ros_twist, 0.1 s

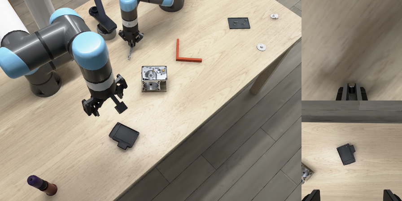R 540 -332 396, 0 1 -100, 1 -100 -1, 85. L 157 48 31, 2 -1 -100, 78 63 0, 9. Camera 916 -481 1163, -34 30 -89, 66 75 0

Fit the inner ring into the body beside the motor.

right_twist: {linear: {x: -0.005, y: 0.090, z: 0.020}, angular: {x: 0.06, y: 0.07, z: 0.35}}
right_gripper: {position: 0.085}
left_twist: {linear: {x: 0.037, y: -0.003, z: 0.096}, angular: {x: -0.19, y: 0.05, z: -0.09}}
left_gripper: {position: 0.000}
